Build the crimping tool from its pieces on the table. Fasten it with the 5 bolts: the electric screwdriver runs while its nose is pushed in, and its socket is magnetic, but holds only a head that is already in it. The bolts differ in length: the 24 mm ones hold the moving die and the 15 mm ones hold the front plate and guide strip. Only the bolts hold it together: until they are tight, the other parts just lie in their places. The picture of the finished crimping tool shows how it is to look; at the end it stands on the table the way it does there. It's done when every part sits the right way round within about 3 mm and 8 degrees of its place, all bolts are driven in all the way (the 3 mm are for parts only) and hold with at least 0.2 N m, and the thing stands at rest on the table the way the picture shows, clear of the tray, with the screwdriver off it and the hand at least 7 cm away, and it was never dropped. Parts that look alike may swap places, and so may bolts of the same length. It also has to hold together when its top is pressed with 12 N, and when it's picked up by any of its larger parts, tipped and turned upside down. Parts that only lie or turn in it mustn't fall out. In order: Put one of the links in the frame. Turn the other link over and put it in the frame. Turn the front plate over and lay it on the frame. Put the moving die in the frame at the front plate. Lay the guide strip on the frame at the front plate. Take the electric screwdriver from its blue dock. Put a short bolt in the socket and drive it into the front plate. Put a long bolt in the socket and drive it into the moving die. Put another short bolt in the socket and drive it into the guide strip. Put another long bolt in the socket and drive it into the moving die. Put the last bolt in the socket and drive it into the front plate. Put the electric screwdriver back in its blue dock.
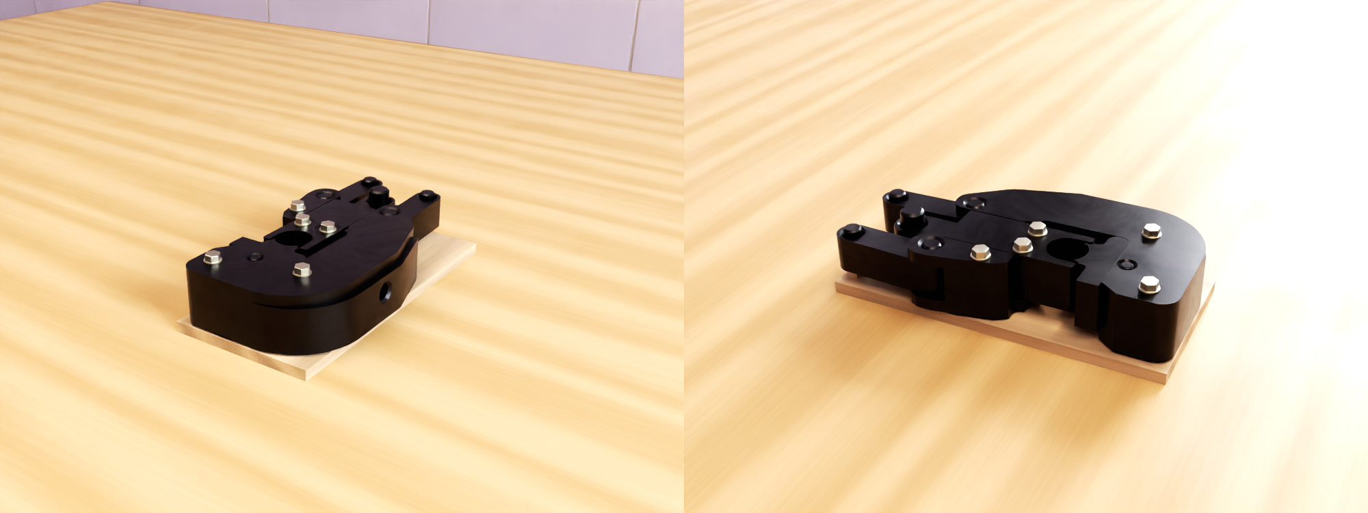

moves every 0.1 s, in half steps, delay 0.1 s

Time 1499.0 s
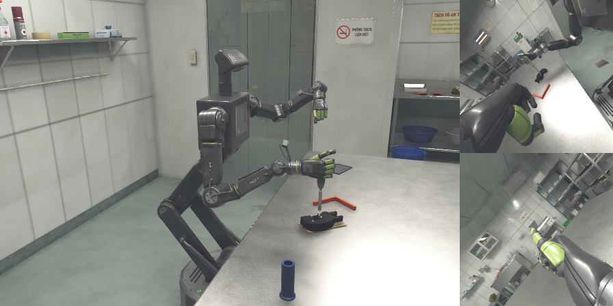C517 R602617615592495539538490408000t566595580i522540572m505539572r489537570l472542572e481658625 L610612745495598480519521596004t518467606i518439608m507456574r490459566l479461560e569609813

R494500499
hold
R496500499
R493500497
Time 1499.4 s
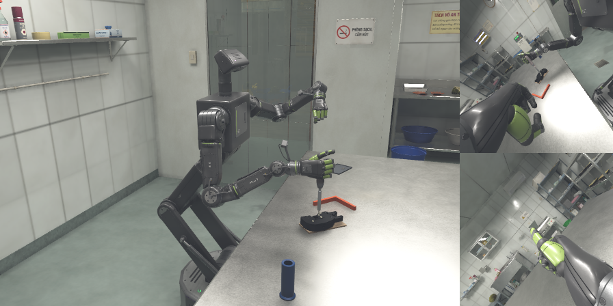C517 R602617615592495539538490408000t566595580i522540572m505539572r489537570l472542572e481658626 L610612745495598480519521596004t518467606i518439608m507456574r490459566l479461560e569609813

hold
R498500498
R502502500
R504502499
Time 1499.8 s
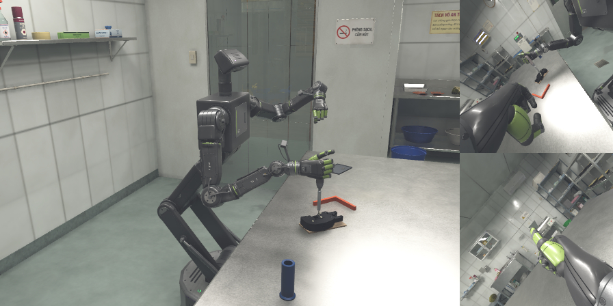C517 R601618615592495539538490408000t566595580i522540572m505539572r489537570l472542572e481658626 L610612745495598480519521596004t518467606i518439608m507456574r490459566l479461560e569609813

R504502499
hold
hold
hold
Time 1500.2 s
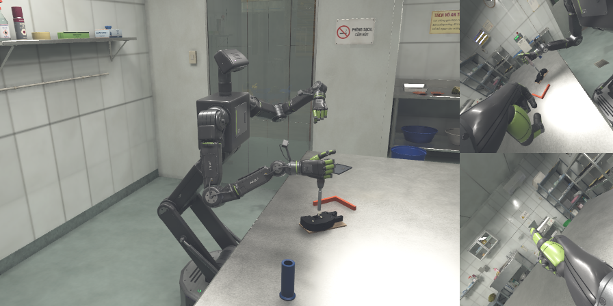C517 R602618615592496539538490408000t566594580i522540572m505539572r489537570l472542572e481658625 L610612745495598480519521596004t518467606i518439608m507456574r490459566l479461560e569609813

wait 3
R498500498
R498496498
R498492498
R500488498
R500484500
R500488500
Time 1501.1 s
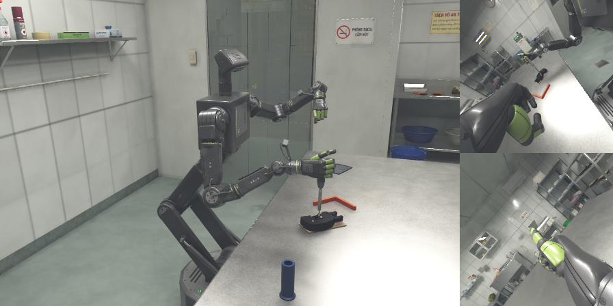C517 R603617615592495539538490408000t566595580i522540572m505539572r489537570l472542572e482658625 L610612745495598480519521596004t518467606i518439608m507456574r490459566l479461560e569609813

R500492500
hold
hold
hold
